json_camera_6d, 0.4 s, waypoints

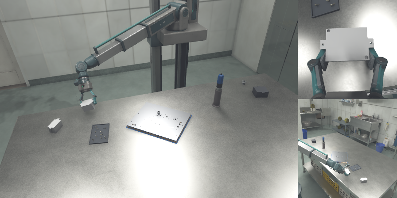R -357 31 1342, 24 96 -13, -95 25 17, 65. Base. Camera 831, -4 -82 -57
{"arm": {"position": [-0.357, 0.031, 1.342], "rotation": [-0.194, -0.081, -0.978, -0.952, 0.255, 0.168], "gripper": 0.065}, "base": [0.000, 0.000, 0.000]}

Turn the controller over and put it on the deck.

{"arm": {"position": [-0.357, 0.020, 1.334], "rotation": [-0.464, 0.115, -0.878, -0.818, 0.324, 0.475], "gripper": 0.057}, "base": [0.000, 0.000, 0.000]}
